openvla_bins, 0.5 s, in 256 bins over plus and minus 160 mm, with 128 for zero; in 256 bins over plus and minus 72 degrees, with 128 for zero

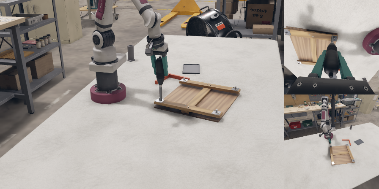R 80 -94 1393, 17 77 61, -88 -16 44, 36. Camera 1419, -4 -91 -41

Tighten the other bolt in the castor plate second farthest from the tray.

128 130 129 128 128 128 82
